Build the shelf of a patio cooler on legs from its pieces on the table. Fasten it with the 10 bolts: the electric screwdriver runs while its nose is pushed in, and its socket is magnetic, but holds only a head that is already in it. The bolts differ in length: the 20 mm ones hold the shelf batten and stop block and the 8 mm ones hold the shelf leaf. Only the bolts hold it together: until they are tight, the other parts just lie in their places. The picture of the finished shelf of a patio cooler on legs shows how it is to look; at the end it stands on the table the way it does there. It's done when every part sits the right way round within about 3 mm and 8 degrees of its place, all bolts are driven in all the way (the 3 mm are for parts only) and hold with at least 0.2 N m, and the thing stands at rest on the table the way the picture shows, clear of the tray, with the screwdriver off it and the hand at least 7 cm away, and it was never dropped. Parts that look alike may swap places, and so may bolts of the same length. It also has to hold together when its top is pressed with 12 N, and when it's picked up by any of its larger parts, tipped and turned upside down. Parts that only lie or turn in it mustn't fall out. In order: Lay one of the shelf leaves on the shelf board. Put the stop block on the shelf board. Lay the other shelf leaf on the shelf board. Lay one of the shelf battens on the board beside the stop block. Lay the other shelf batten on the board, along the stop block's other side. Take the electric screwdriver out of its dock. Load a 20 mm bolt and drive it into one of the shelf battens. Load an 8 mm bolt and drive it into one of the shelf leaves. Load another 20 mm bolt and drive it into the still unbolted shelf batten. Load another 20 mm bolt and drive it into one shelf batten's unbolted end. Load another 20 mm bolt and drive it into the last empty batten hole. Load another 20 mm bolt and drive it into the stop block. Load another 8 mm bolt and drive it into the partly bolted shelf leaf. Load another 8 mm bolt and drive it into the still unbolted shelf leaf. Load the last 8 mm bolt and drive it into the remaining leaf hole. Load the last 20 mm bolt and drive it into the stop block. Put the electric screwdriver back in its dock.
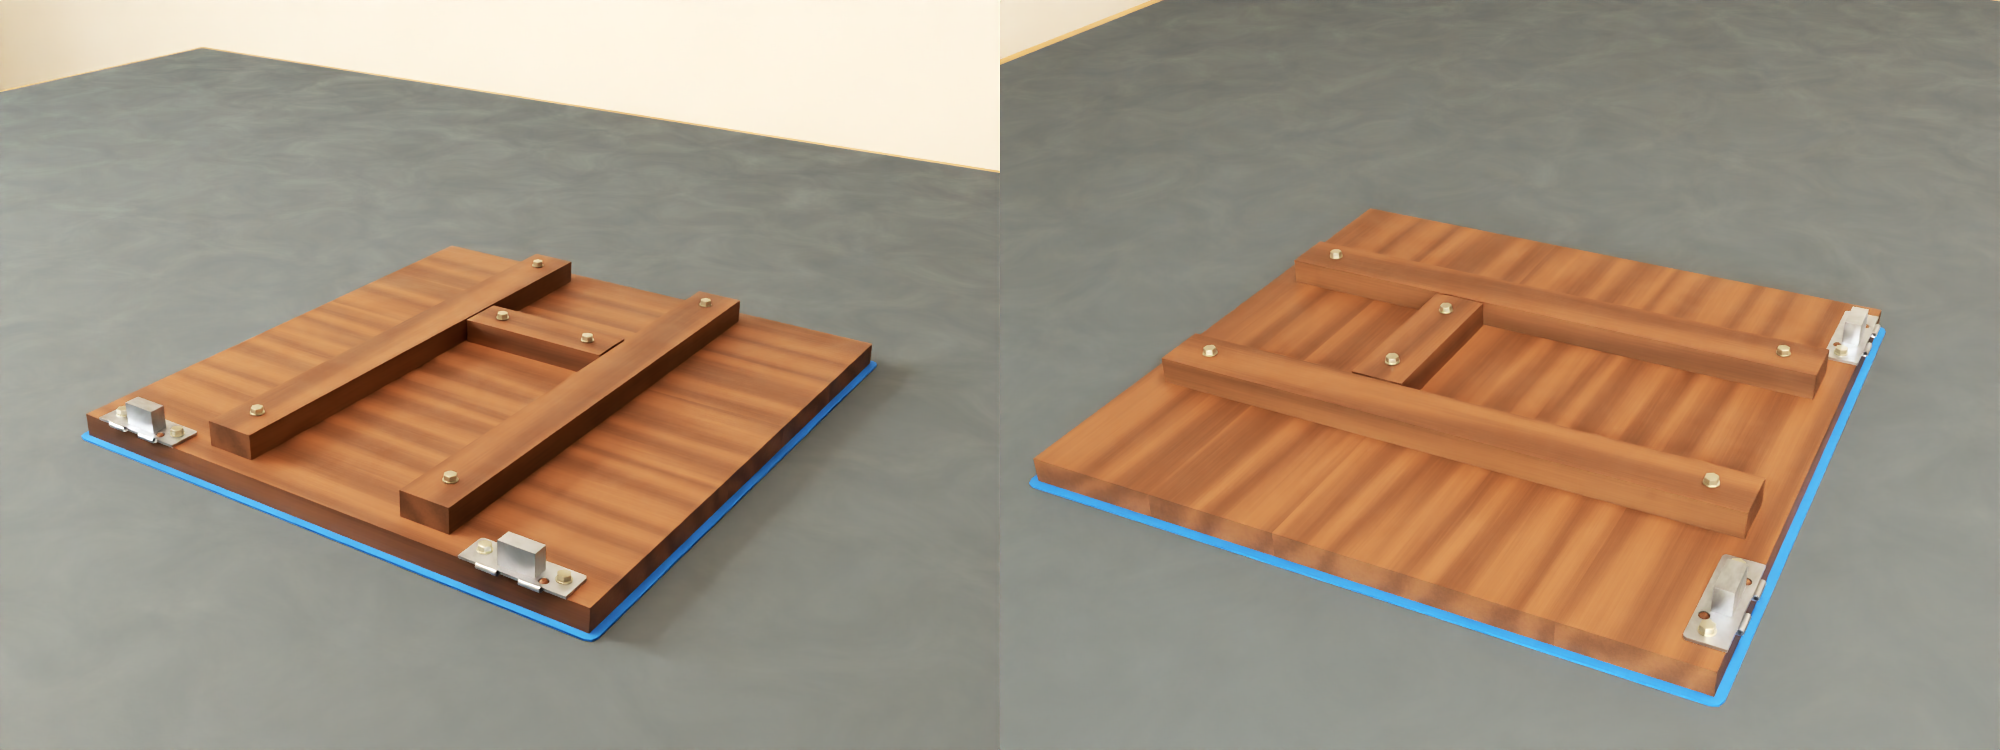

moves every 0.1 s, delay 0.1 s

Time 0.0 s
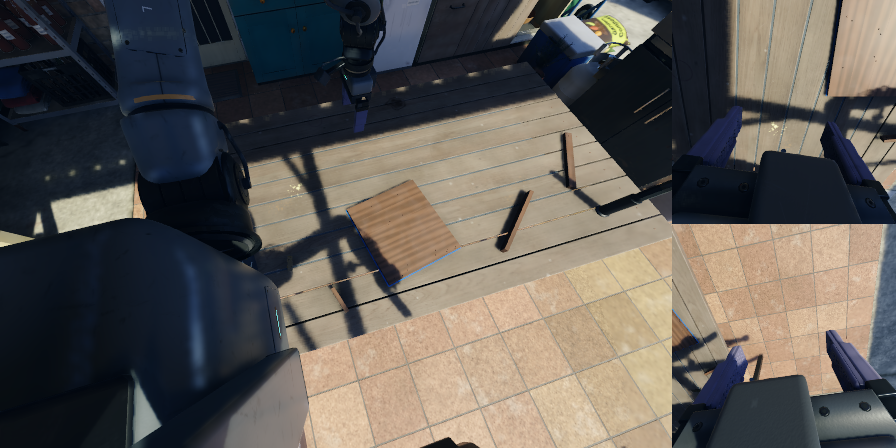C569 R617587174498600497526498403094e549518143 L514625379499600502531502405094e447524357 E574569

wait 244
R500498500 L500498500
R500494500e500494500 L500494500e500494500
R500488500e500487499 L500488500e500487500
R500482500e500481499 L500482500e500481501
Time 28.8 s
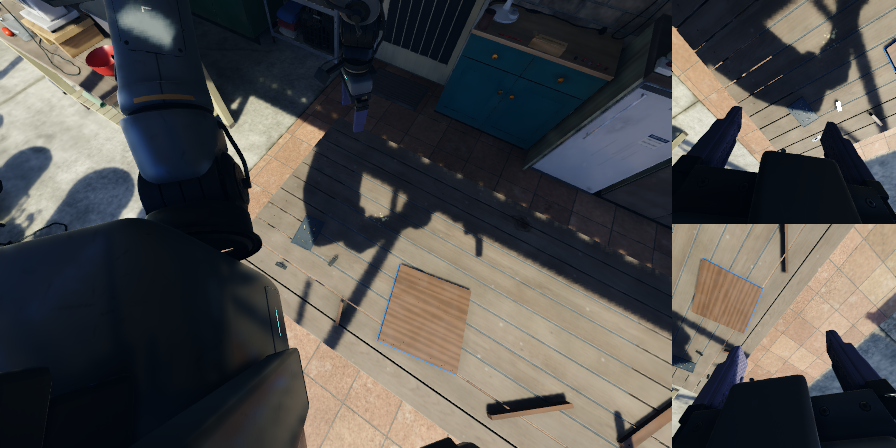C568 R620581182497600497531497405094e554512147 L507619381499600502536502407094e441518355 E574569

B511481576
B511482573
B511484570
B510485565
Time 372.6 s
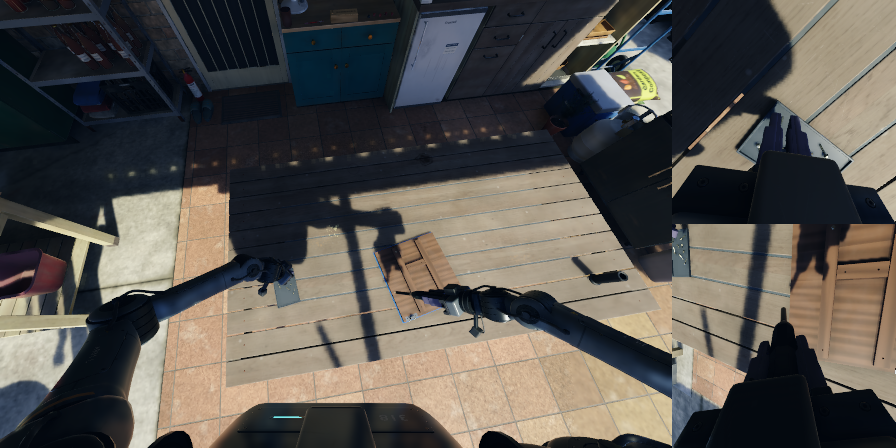C568 R583699263460591509579529555029e645584215 L451741294513598516574501432009e392626247 E500569

R555491501498481486500 L500500500
R554491503500481485500
R555491504500480485500
R556490506501480485500
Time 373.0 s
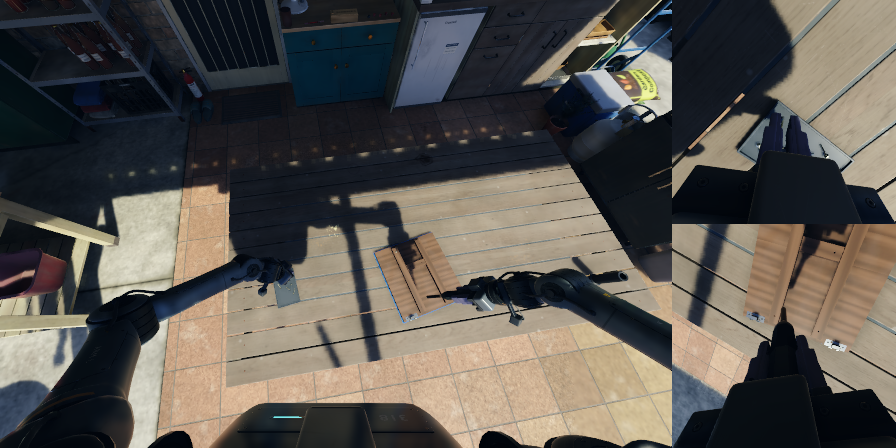C568 R607696264480598499564514576029e645579216 L451741294513598516574501432009e392626247 E500569

R557489507503480485500
R554492505503482487500
R547498504503484489500
R530506502503490492500
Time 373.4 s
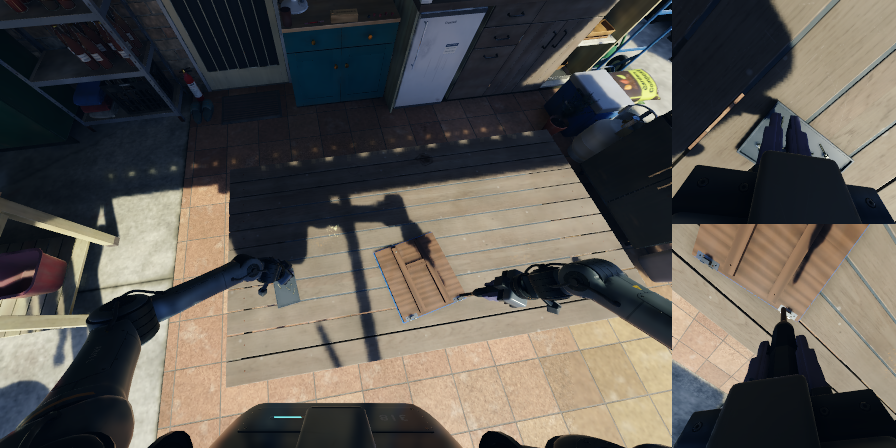C568 R630694266501600501541499591029e646574216 L451741294513598516574501433009e392626247 E500569

R512512500501496496500
R502510499500499499500
hold
hold
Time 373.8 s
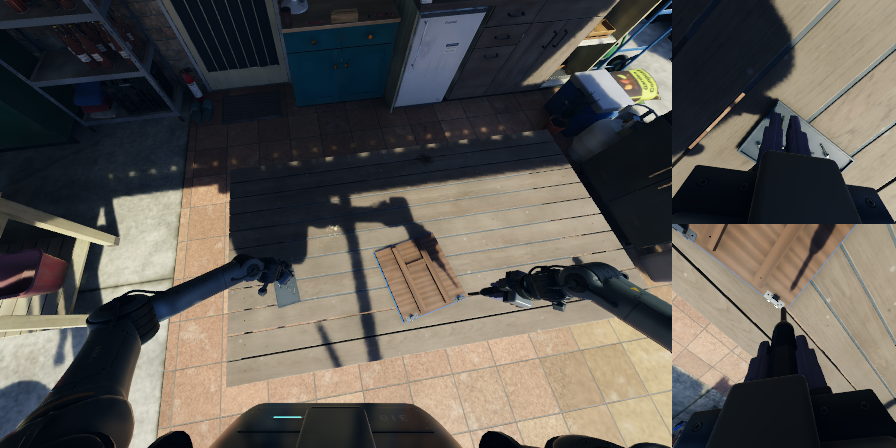C568 R634698266504600502538497592029e646576216 L451741294513598516574501433009e392626247 E500569

hold
hold
hold
hold
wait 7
